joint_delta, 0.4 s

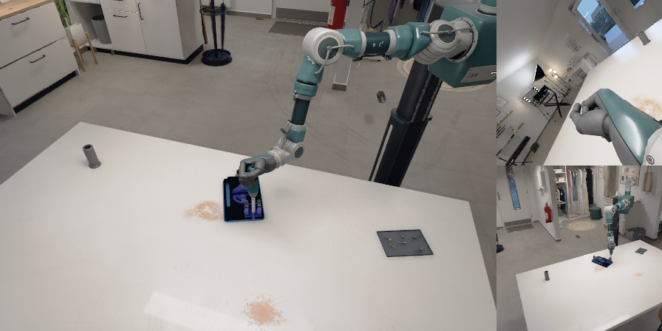R joints 48 97 -124 83 147 68 81, 236 -776 227, 91 -41 -10, -41 -91 0, 0, tips 35 65 102, 20 39 66, 5 36 69, -9 30 67, -21 28 66. Torso joints 785. Base. Camera 874 -910 886, -73 16 -66, 21 98 0

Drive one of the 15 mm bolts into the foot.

R496502496502497504506500t500501499i499505490m500506486r499511485l498512481 B500500500
